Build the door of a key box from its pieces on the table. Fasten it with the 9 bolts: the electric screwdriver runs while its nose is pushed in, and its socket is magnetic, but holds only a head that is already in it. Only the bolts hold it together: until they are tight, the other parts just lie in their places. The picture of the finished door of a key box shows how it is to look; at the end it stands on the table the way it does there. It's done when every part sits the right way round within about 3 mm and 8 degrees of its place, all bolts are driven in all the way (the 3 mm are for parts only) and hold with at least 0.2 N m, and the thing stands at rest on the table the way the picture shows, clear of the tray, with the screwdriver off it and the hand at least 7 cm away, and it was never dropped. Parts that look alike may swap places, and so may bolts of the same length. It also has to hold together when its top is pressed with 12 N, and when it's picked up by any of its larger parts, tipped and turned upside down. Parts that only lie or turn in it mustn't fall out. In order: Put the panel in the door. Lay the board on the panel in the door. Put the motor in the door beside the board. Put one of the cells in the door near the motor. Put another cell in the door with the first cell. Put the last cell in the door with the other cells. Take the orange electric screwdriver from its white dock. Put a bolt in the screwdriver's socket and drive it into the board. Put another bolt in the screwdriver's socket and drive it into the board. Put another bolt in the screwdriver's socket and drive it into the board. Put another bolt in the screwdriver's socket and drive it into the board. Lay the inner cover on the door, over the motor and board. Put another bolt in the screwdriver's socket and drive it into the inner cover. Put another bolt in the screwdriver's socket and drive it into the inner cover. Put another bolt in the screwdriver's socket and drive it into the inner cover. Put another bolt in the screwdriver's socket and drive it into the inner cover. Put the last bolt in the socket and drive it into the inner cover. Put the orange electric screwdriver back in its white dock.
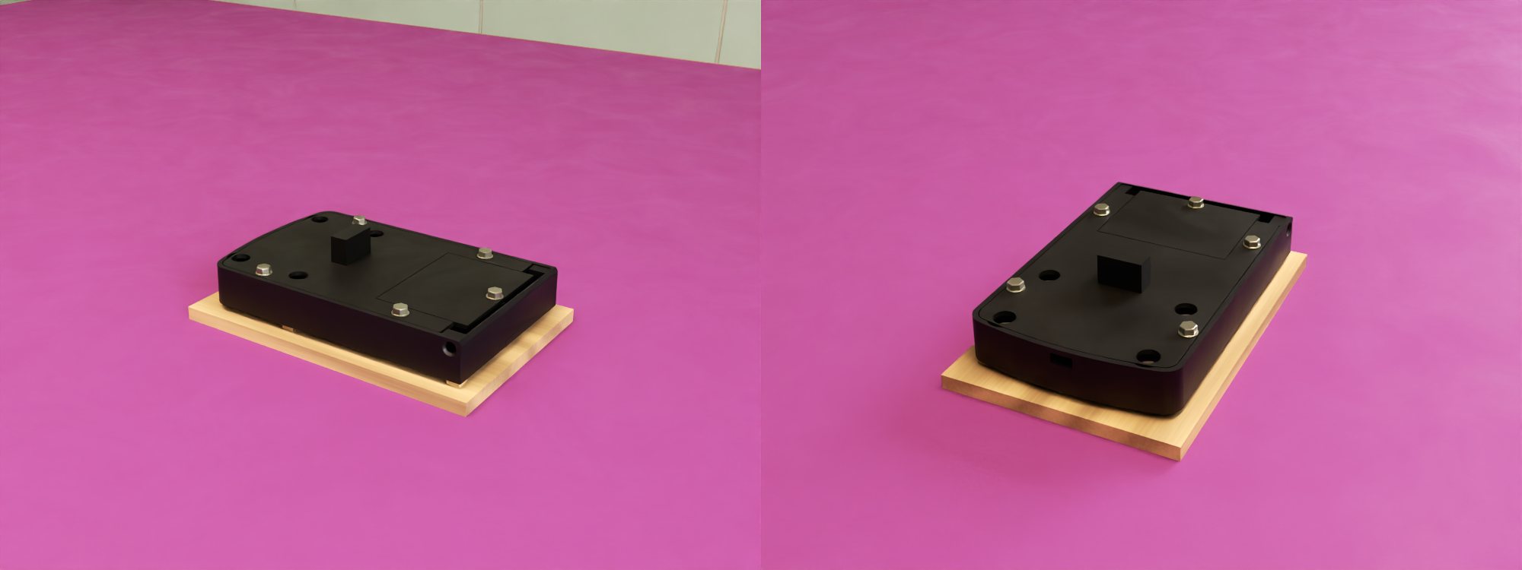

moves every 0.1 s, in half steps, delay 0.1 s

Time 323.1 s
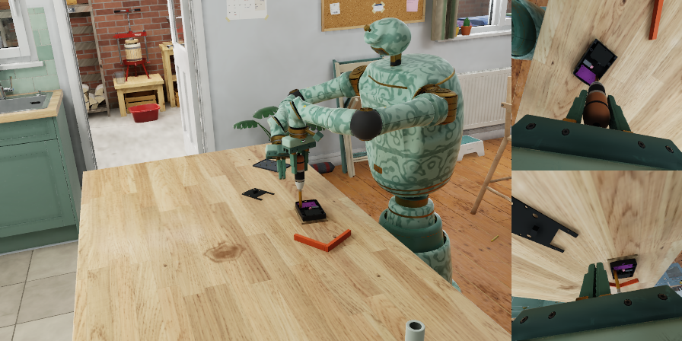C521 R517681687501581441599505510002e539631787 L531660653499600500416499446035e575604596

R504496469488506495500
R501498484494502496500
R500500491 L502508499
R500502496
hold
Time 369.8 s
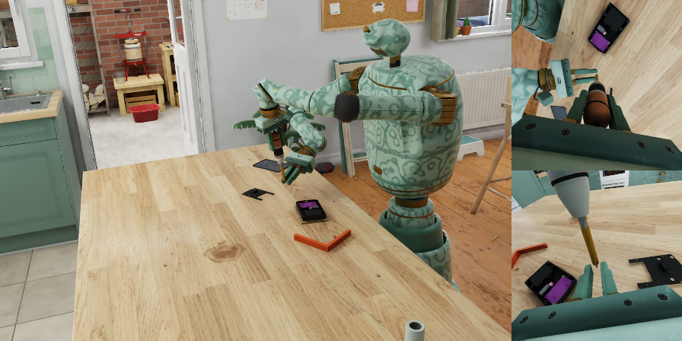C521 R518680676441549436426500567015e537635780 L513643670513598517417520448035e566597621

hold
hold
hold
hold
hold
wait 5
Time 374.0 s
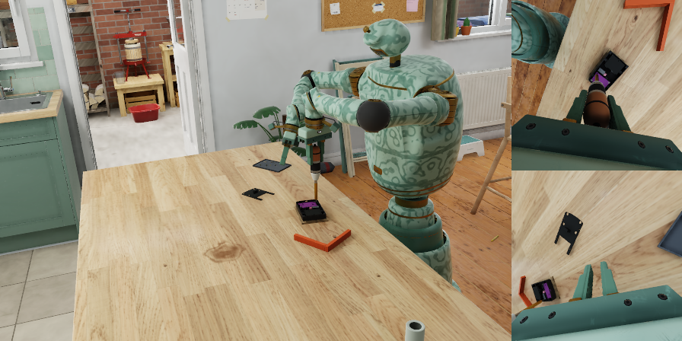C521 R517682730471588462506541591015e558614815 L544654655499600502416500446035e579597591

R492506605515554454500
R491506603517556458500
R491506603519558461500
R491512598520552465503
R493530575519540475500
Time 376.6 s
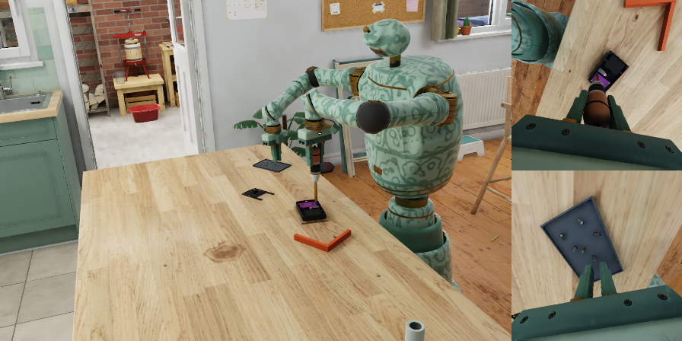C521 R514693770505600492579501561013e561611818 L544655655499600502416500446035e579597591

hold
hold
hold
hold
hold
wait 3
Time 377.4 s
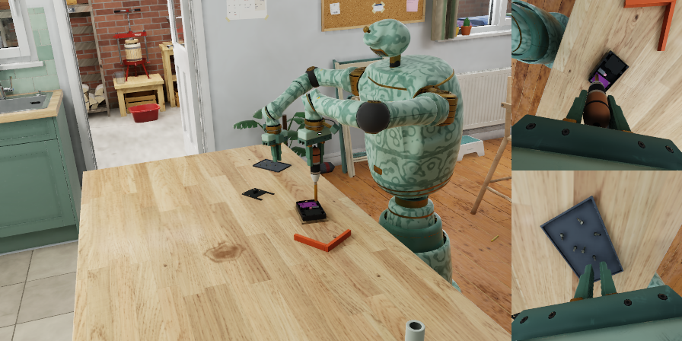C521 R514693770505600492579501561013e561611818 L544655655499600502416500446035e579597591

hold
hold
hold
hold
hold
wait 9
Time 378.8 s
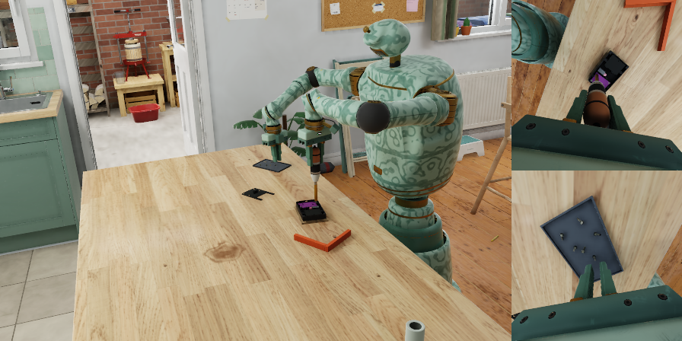C521 R514693770505600492579501561013e561611818 L544655655499600502416500446035e579597591

hold
hold
hold
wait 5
R500506500 L503500501
R500514500502500499497 L503506501
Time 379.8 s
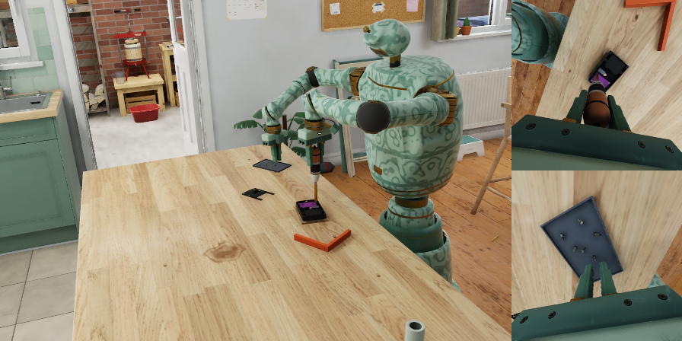C521 R514693770505600492579501561013e561611818 L544655655499600502416500446035e579597591

R500518500502498499507 L503510501
R500518500 L503508501
R500516500 L502504499
R500510500 L500502500
R502506499
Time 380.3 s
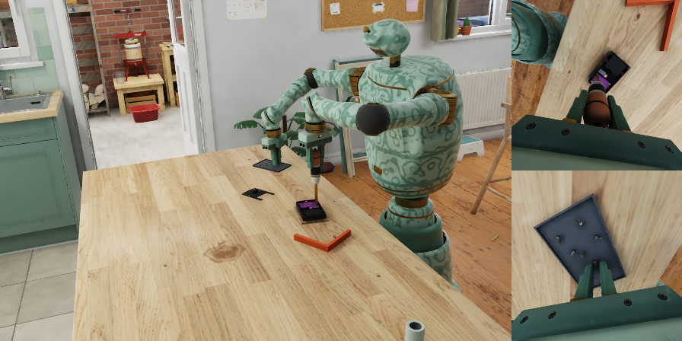C521 R514698770506600493578500562013e560613817 L545657655499600502416500446035e579599591

R502504499 L503500501
R500502500 L503502501
hold
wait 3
L500500500
L500496500
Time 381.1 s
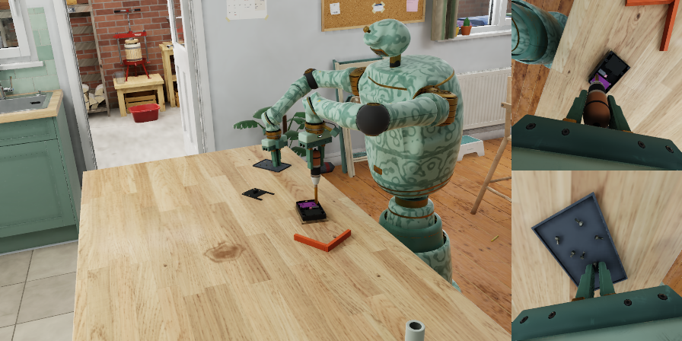C521 R514699770506600493578500562010e559613816 L545658656499600501416500446035e579599591

L501494502
L502494499
hold
hold
L502498499
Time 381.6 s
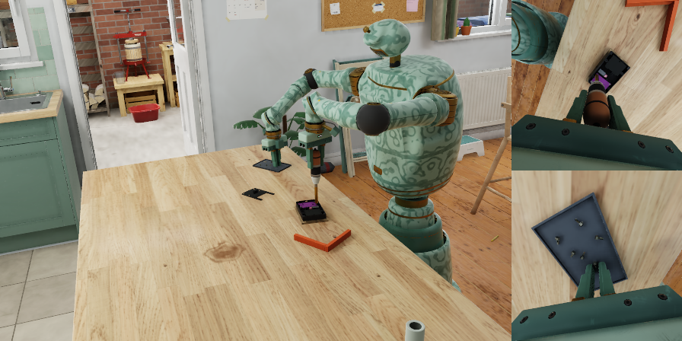C521 R514699770506600493578500562010e559613816 L545657655499600502416500446035e579599591

hold
L500500500
L500500500
L501500502
hold
hold
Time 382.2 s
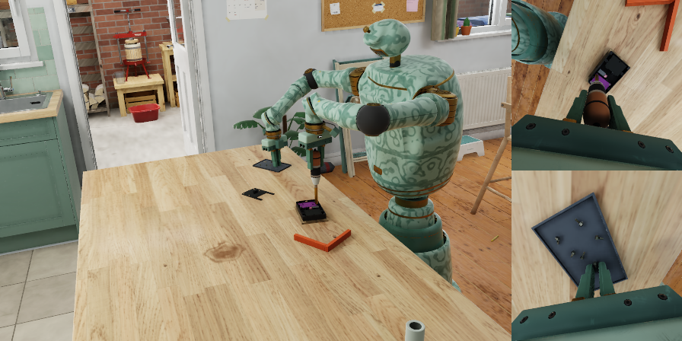C521 R514699770506600493578500562010e559613816 L545658655499600501416500446035e579599591

L502498499
hold
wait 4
L501498502
hold
hold
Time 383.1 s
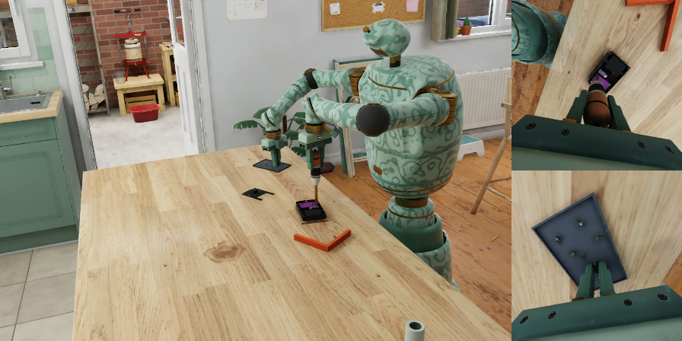C521 R514699770506600493578500562010e559613816 L545658655499600501416500446035e579599591

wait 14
L502498499
R502500499 L502502499
L502506499
R504500498 L502506499
L502508499
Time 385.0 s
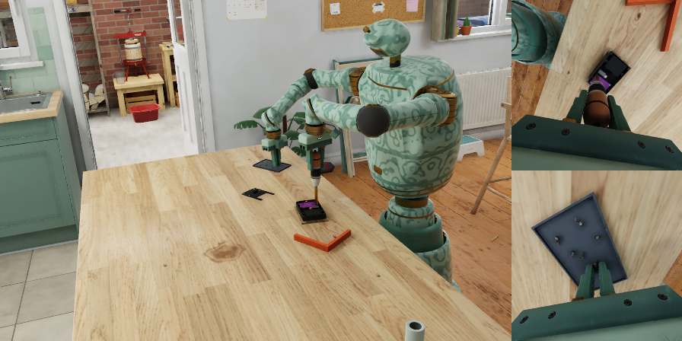C521 R514699769506600493578500562010e559613816 L545659655499600501416500446035e579600591

L500510500
R500500500500500500490 L500508500
L500508500
hold
hold
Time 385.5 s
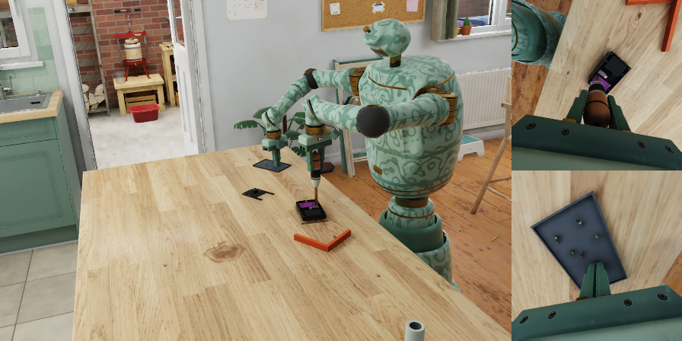C521 R514699769506600493578500562002e559613816 L545660655499600501416500446035e579600591

hold
hold
L500508500
hold
hold
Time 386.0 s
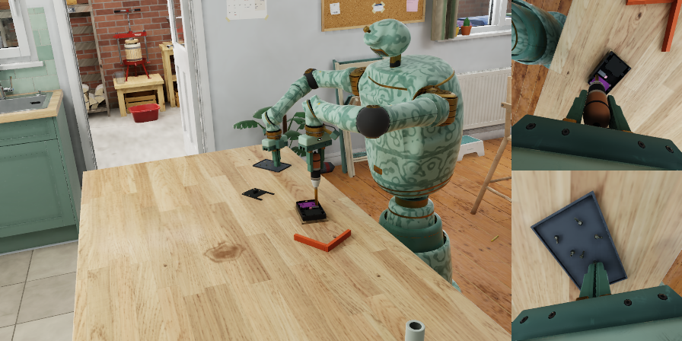C521 R514699769506600493578500562002e559613816 L545660655499600501416500446035e579601591

L502506499
R500498500
R499488498 L500508500
R500474496498500501500
R500454491496496502500
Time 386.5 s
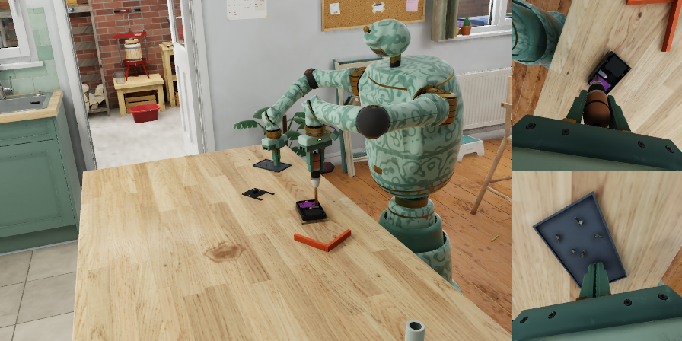C521 R514697769505600493578500562002e559613817 L545660655499600501416500446035e579601591

R502444477494490505500
R502458443488472517500
R504480411482456527500
R504492397480448532500
R502494398482448536500 L500508500
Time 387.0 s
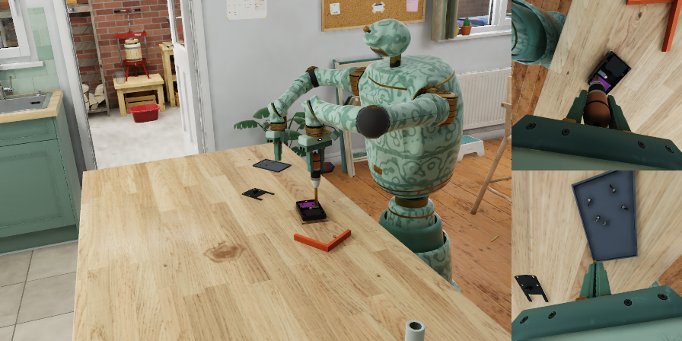C521 R515687754493598482559518579002e561611818 L545660655499600501416500446035e579601591

R503492395484448539500
R503488395486448543500e474510480
R502486394489450546500
R501486392492452547500
R503490395495454547500
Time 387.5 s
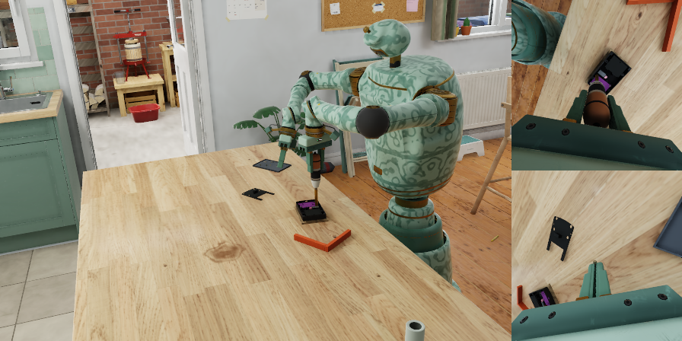C521 R515685726470588463503540592002e554615812 L545661655499600501416500446035e579601591

R502492398496456549500 L503508501
R502490398497458553500
R506488396500458554500
R507488398503462555500
R506490401504466556500
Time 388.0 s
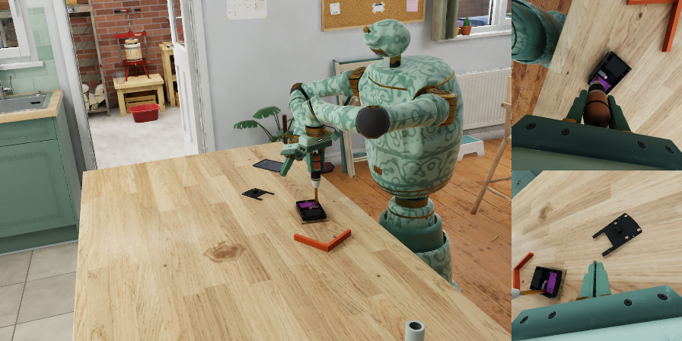C521 R517682697452568445449529581002e544625799 L545661655499600501416500446035e579601591

R506490410504472552500
R505492426506478542500
R504496451504486530500
R503498474502492517500
R501500488502496508500
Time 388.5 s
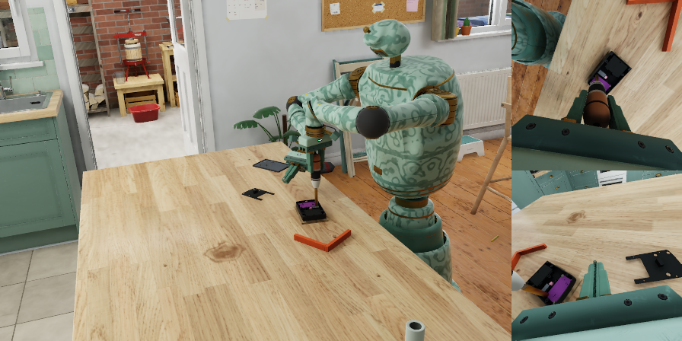C521 R518680678441550436427502568002e538636782 L545661655499600501416500446035e579601591

R501502493500498504500e495496491
hold
hold
hold
hold
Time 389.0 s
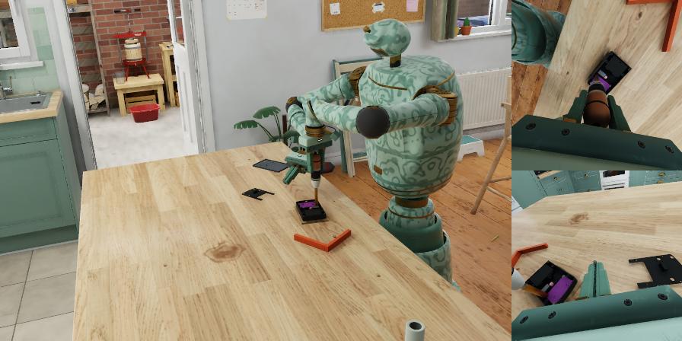C521 R518680676441548435426500567002e537636780 L545661655499600501416500446035e579601591

hold
hold
hold
L499506498501500497500
L496502496504500494500
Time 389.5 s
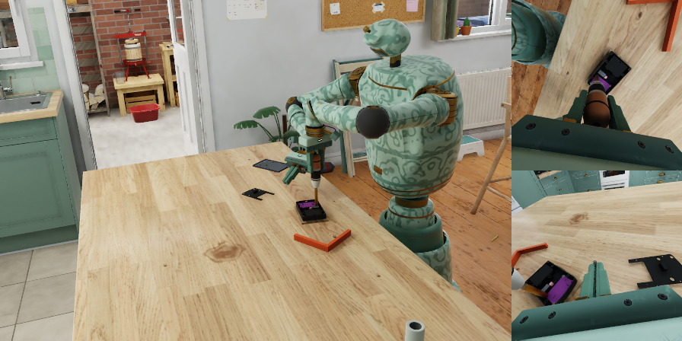C521 R518680676441548435426500567002e537636780 L545661655499600501416500446035e579601591

L489500492506500490500
R500498500 L486500489509500487500
L485500488509500487500
L484504486510500484500
L482506487510500484500
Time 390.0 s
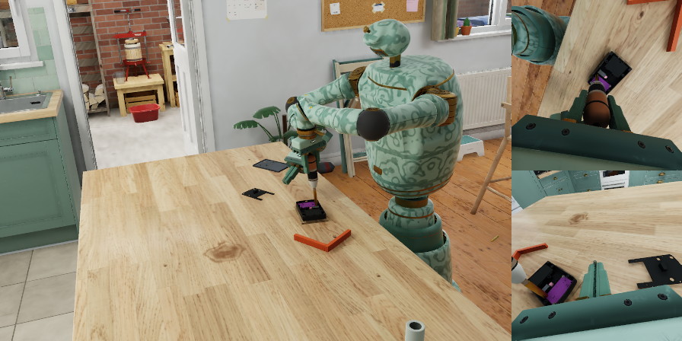C521 R518680676441548435426500567002e537636780 L541660653510599509416513447035e579602591

L480506488510500484500
L480506488510500484500
L481508489508500485500
L484506490509500487500
L487506493508500489500
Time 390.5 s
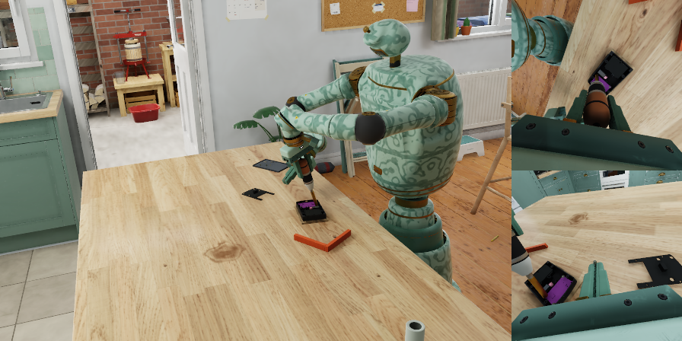C521 R518680676441548435426500567002e537636780 L535661649527595518420532449035e577606593

L493504495505500493500
L497500499
L504494503499500503500
L507486505496500506500
L513474507494500510500
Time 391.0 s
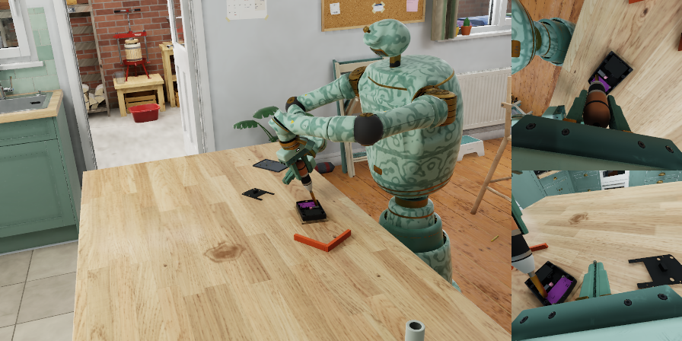C521 R518680676441548435426500567002e537636780 L534662648530593521421536450035e576607595

L522458512488500517500
L519444520488500522500
L497430529492500520500
L467426532497500513500
L446428534502500504500
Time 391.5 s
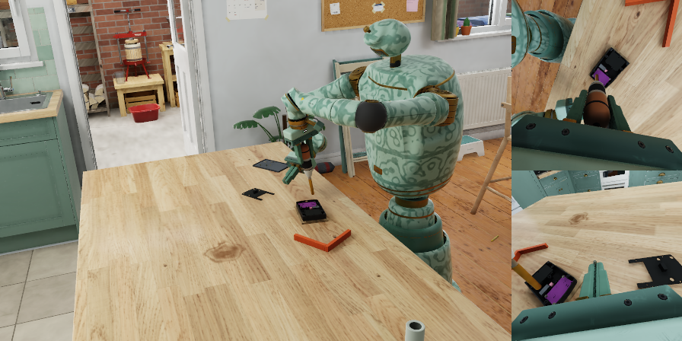C521 R518680676441548435426500567002e537636780 L535648654514598512417518448035e578597593

L435438535504498500500
L430452540507498501500
L433472545
L441498548503500501500
L457514544
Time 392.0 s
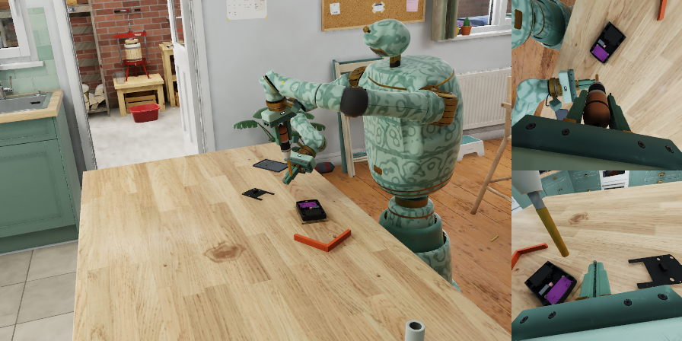C521 R518680676441548435426500567002e537636780 L517635664514598516417521448035e569590612

L474514529
L488508515
L495504507
hold
L501498502
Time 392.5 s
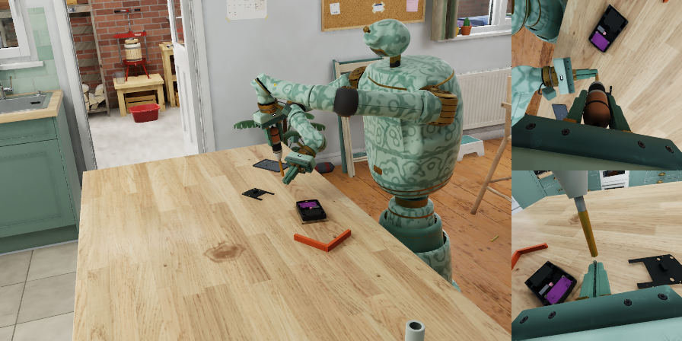C521 R518680676441548435426500567002e537636780 L511639670514598517417520448035e565593624

hold
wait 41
L502498499
L504506498
L507512496
L506512499
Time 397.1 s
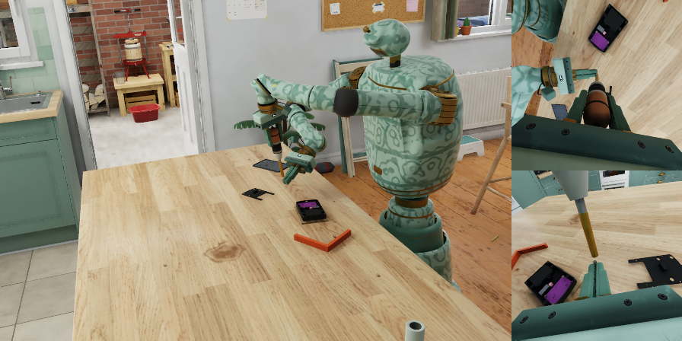C521 R518680676441548435426500567002e537636780 L511639670513598517417520448035e565594624

L504508500
L503504501
L503502501
hold
hold
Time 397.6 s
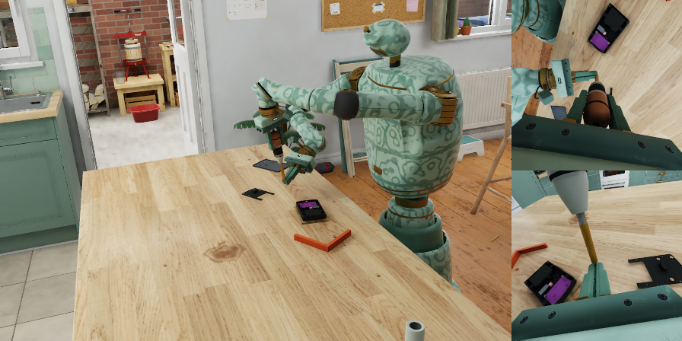C521 R518680676441549435426500567002e537636780 L512642670514598517417521448035e565595622

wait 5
L501502502
L501504502
L504506503
L504510503
L504510503
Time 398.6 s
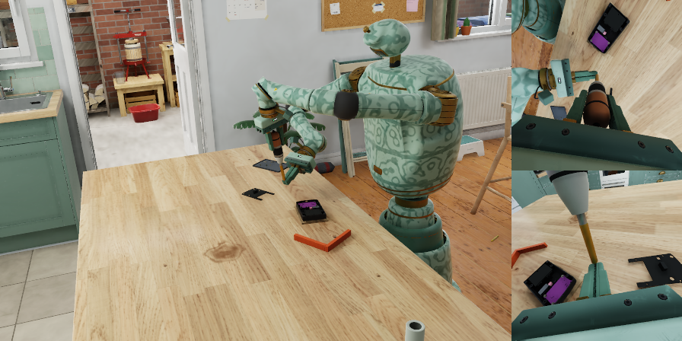C521 R518680676441549436426500567002e537636780 L512643670514598517417521448035e565595622

L503510501
hold
hold
L504502503
L503496501
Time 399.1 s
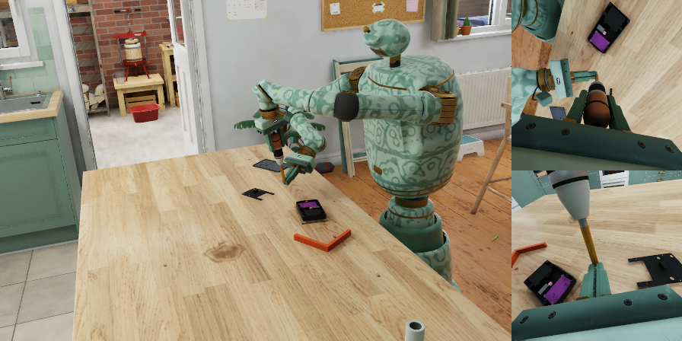C521 R518680676441549436426500568002e537636780 L512644670513598517417520448034e565596622

L503492501
hold
L503498501
R501498502
hold
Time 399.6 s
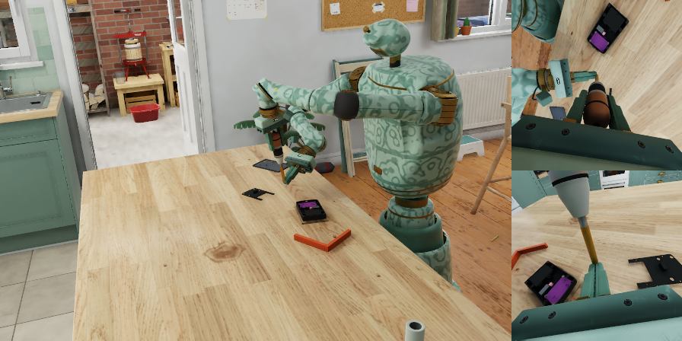C521 R518680676441548435426500567001e537636780 L512643670513598516417520448035e566595622

hold
R500500500500500500506
hold
hold
hold
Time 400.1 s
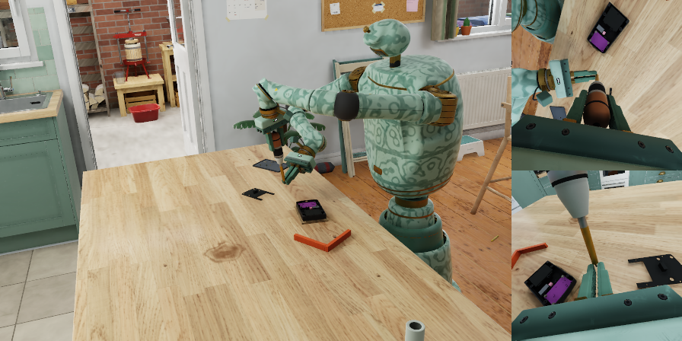C521 R518680676441549435426500567006e537635780 L512643670513598517417520448035e566596622

R503498501500500500509 L503496501
L503492501
L500488500
L499486498
L499488498
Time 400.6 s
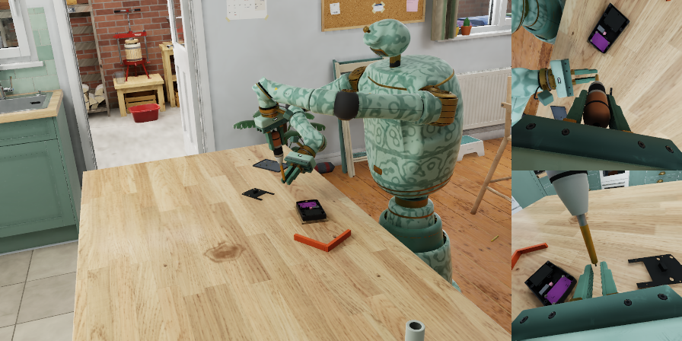C521 R518680676441549435426500567015e537635780 L512642670514598517417521448035e565595622

hold
hold
hold
hold
hold
L502496499
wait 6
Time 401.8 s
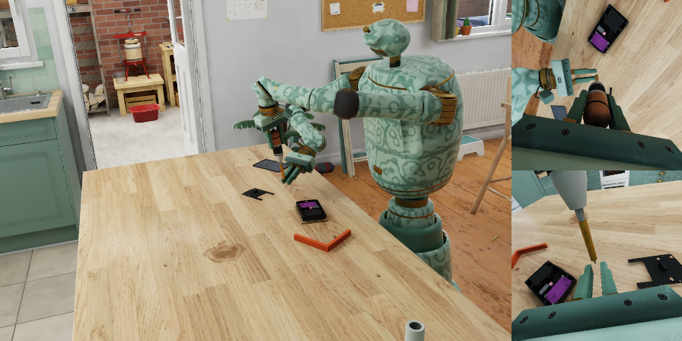C521 R518680676441549435426500567015e537635781 L512641670514598517417520448035e566595622

hold
hold
hold
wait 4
R503498501 L503494501
R509492509 L503486501
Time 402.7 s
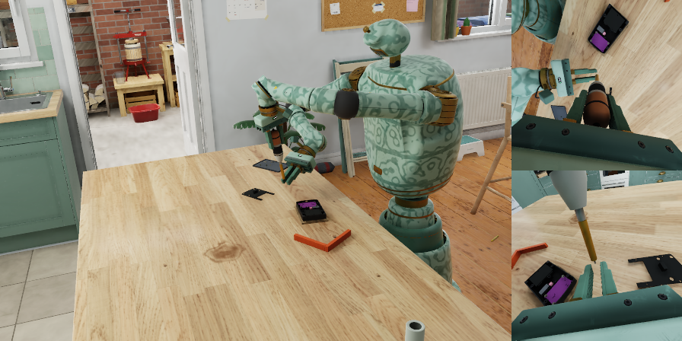C521 R518680676441549435426500567015e537635781 L512641670514598517417520448035e566595622

R516486519499504498500 L510482497499500503500
R521480528494510487500 L529494487495500507500
R516480532488516472500 L548514476488500511500
R497492526483526457500 L565532469484500513500
R479504517480536447500 L570544469484500513500
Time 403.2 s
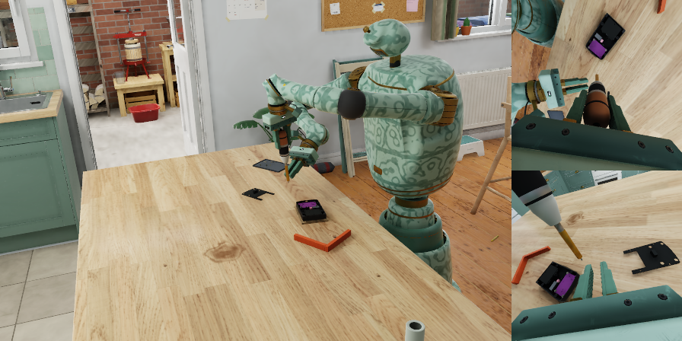C521 R521676683443554438434515574015e539634786 L520642666507599510416511447035e568593614

R473506514479540446500 L554548473488500511500
R474504511479542446500 L535546480492500506500
R475504513482546446500 L519534493
R477506512484548450500 L506520499
R475504513486548451500 L500508500
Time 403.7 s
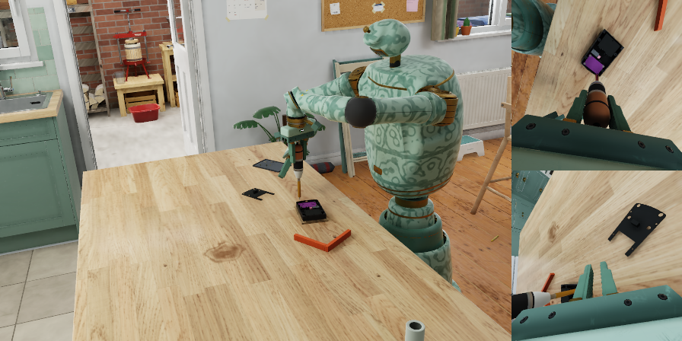C521 R514678687452570448486553584015e539632787 L530654662499600502416500446035e572596602

R474504515486550451500 L500502500
R476502514488552454500
R478502513489554456504
R476506514492556457500
R475506517494558458500
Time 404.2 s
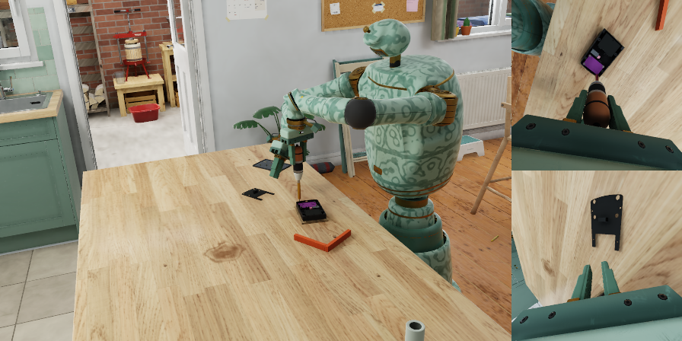C521 R507680690464584460551554567019e537630784 L530655661500600502416500446035e572597602

R476504514495558460500e485482479
R477502512497558463500
R476500514500560464500
R477500516501562466500
R476500514502564468500
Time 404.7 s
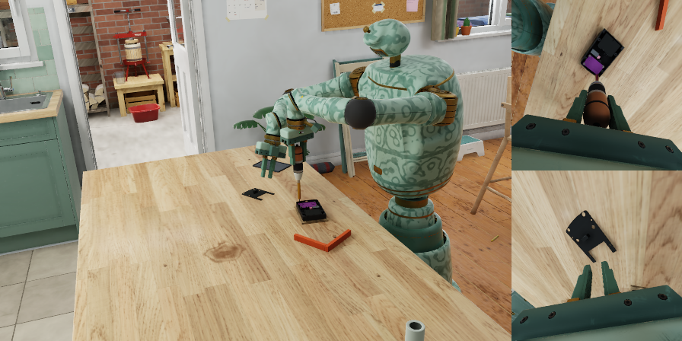C521 R500681694478594474594528522019e533627778 L530655661500600502416500446035e572597602

R478502513505564470500
R479502515508566471500
R477500516509566473500
R478500513511566477500
R479504513512564478503
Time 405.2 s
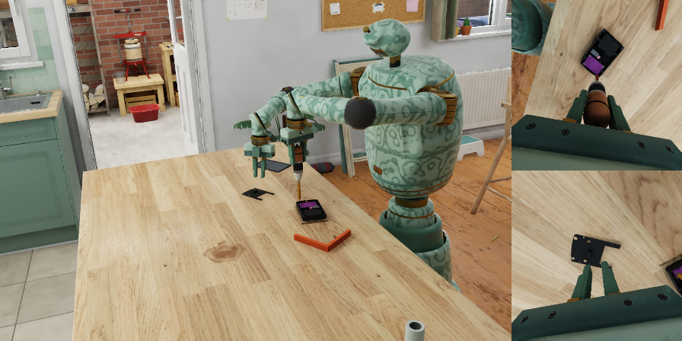C521 R494682698494599489592501461019e530622770 L530655662500600502416500446035e572597602

R481514512512556483500
R485524510512544487500
R492524506506524495500
R498518501
R503510501
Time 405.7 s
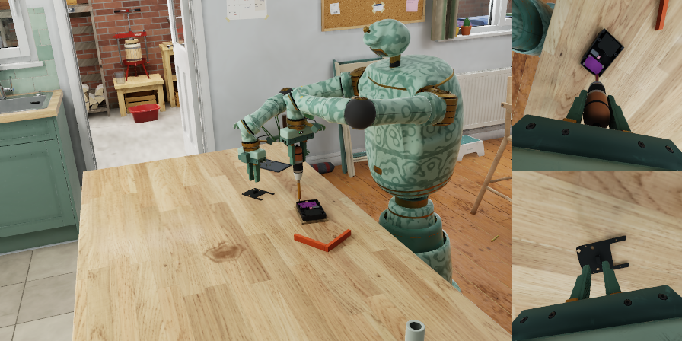C521 R490687700503600498570496429022e528621761 L530655661500600502416501446035e572597602

R503504501
R501502502500500500500
hold
R502498499
hold
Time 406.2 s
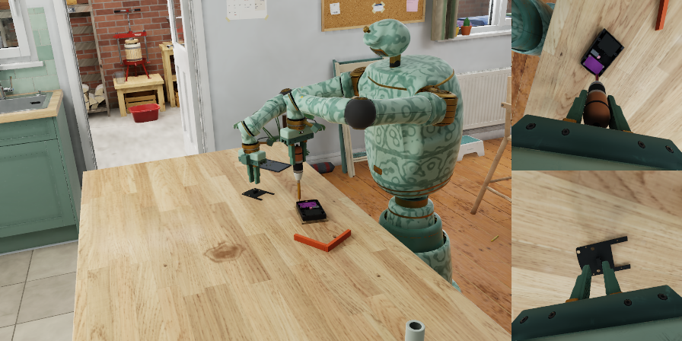C521 R490688700503600498570496429022e528622761 L530655661500600502416501446035e572597602

hold
hold
hold
hold
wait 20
L502500499
